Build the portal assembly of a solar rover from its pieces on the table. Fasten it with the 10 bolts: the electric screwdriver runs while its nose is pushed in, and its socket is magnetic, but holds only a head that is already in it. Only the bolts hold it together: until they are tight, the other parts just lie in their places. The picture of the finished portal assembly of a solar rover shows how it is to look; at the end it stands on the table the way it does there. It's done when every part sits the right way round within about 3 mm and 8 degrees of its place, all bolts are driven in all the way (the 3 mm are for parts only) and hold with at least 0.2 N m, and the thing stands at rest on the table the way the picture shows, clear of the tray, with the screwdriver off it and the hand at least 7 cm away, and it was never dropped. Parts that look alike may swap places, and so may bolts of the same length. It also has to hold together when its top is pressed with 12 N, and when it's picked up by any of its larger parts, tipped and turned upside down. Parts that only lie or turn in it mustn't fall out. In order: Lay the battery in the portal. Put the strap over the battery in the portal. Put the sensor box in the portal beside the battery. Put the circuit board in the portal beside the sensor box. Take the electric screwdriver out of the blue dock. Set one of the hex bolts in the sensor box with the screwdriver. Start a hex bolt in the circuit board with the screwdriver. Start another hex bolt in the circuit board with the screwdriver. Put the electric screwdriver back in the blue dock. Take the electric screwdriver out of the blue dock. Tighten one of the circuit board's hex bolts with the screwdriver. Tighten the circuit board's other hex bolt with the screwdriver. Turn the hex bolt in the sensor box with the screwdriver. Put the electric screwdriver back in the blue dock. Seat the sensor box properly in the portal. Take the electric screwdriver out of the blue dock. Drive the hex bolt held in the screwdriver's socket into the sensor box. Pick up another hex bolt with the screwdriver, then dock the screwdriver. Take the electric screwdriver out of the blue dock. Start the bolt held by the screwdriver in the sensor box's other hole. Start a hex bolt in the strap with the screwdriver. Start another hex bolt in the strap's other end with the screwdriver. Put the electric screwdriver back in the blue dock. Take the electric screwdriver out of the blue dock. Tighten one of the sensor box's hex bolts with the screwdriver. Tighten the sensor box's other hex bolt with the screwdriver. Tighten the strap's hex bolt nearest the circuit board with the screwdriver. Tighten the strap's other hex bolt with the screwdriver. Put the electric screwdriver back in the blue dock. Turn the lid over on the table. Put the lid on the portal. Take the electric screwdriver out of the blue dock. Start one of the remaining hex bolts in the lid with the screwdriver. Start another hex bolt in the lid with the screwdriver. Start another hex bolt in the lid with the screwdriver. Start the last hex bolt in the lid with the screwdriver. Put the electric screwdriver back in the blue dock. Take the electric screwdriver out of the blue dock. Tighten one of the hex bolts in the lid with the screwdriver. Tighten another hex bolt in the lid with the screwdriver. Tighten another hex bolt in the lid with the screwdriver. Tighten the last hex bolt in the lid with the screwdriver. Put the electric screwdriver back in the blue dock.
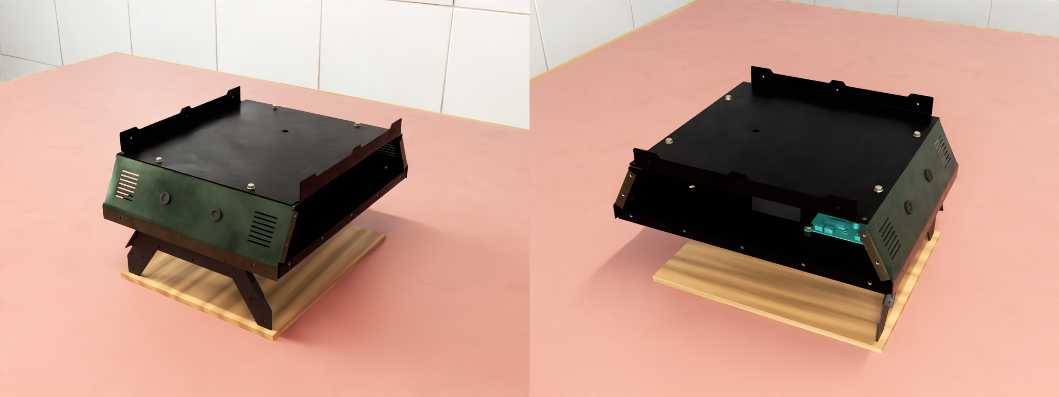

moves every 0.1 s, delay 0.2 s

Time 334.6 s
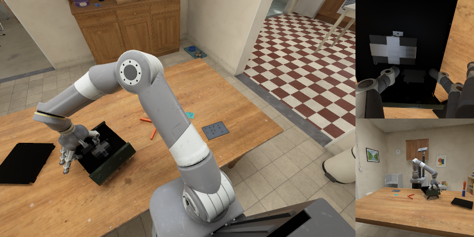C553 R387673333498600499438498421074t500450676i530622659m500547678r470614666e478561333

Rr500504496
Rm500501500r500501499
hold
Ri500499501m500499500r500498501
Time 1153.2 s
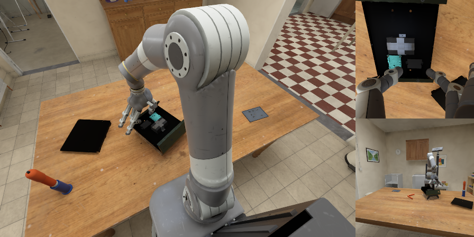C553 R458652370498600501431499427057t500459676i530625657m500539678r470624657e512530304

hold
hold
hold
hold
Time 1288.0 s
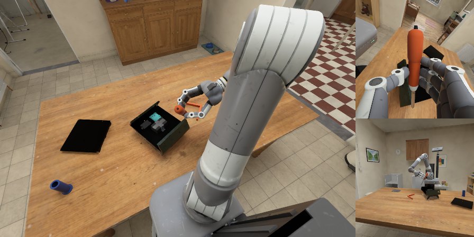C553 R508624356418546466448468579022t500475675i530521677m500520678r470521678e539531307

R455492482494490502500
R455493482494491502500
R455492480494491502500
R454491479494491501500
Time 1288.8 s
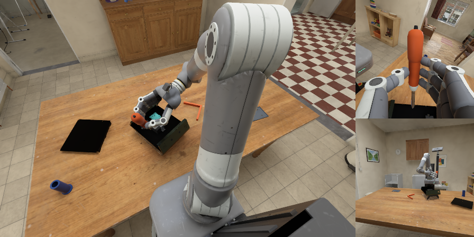C553 R467618337431534436428478566022t500475675i530521677m500520678r470521678e527530306

R453494482494492501500
R454497482494491500500
R456499482495491499500
R454499483495492500500
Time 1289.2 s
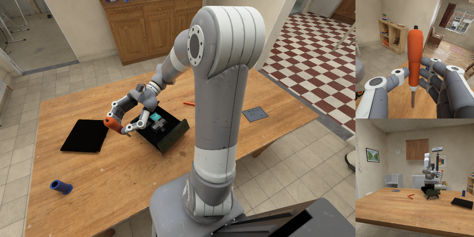C553 R446615328441527424419483556022t500476675i530521677m500520678r470521678e521532311

R451498483494492500500
R449498482494492499500
R450498481494492499500e468517517
R453499481494492500500
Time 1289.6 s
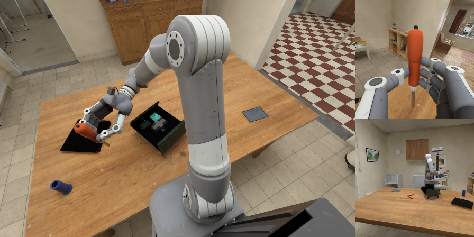C553 R425615320454521414411489545022t500476675i530521677m500520678r470521678e511537321

R454503483495492499500
R453508483495492499500
R452511481495492498500
R453513481495492498500
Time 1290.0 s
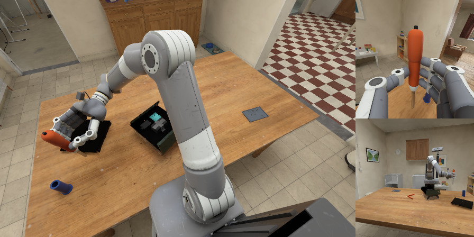C553 R404615311467514407406494532022t500476675i530521677m500520678r470521678e496547329

R454513481495492498500
R455512482494493498500e455541503
R455513481495493498500
R461514483496494498500
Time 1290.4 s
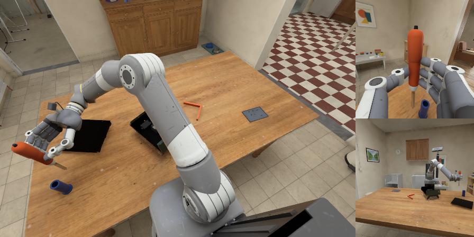C553 R384621302482507402402500518021t500476675i530521677m500520678r470521678e478563335

R470516488496495499500
R482515493r500487495
R492514498499500500500
R498509501500501500500
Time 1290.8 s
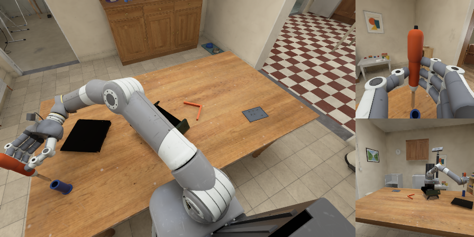C553 R369627295492501400400503508021t500476675i530521677m500520678r470521678e460583334

hold
hold
hold
R501499500
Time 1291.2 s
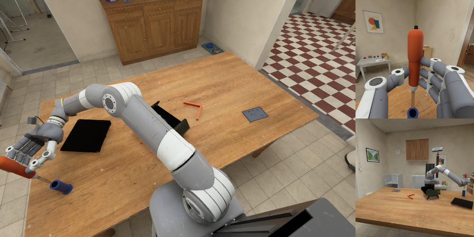C553 R367631295492501400400503508021t500476675i530521677m500520678r470521678e458587335

hold
hold
hold
hold
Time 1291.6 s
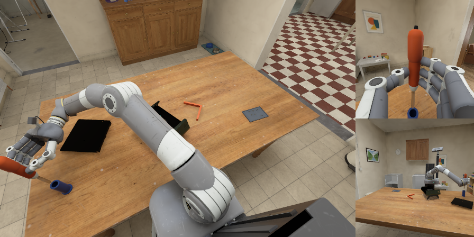C553 R367630295491501400400503509021t500476675i530521677m500520678r470521678e458587335

hold
hold
hold
hold
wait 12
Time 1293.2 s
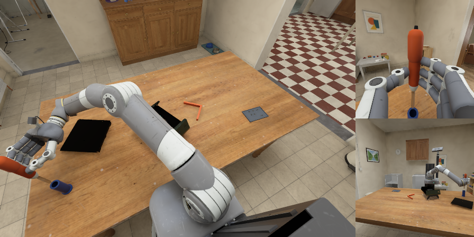C553 R367630295491501400400503509021t500476675i530521677m500520678r470521678e458587335

hold
R500500500
R499505500
R499512500499500500500
R499520500
R500525499
R501528498
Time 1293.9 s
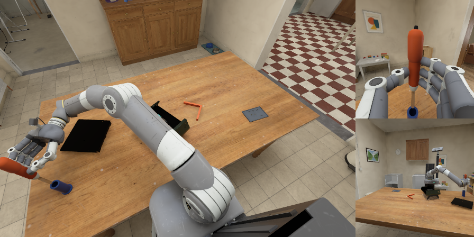C553 R367633295491501400400503509021t500476675i530521677m500520678r470521678e457589335

R502528499
R501529500
R500529501
R499523501
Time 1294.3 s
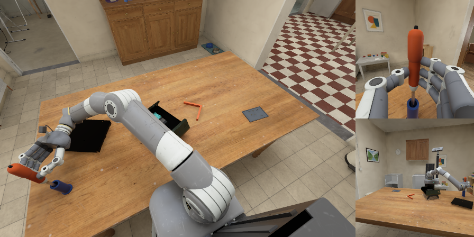C553 R367646295492500400400503508021t500476675i530521677m500520678r470521678e455596336

R500515501
R501507501
hold
hold
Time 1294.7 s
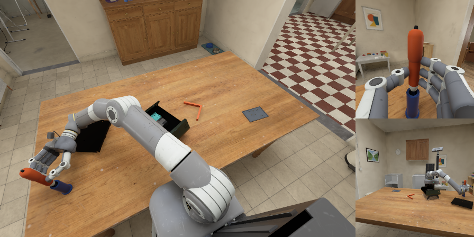C553 R367656295492500400400503508021t500476675i530521677m500520678r470521678e453604337

hold
hold
hold
R500500500
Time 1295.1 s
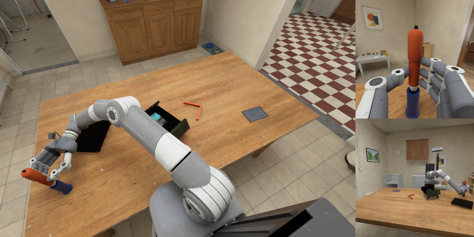C553 R367657295491501400400503509021t500476675i530521677m500520678r470521678e453605337

R500502501
R501502500
R501502500
R500501500
R499502500
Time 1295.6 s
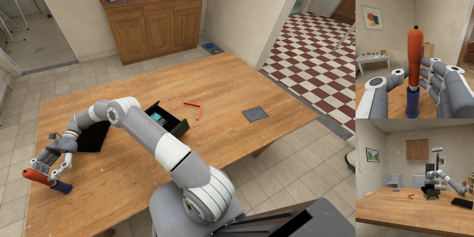C553 R367658295491501400400503509021t500476675i530521677m500520678r470521678e453605337

R500502500
R500503500e497501497
R500503500
R500502499r500488496
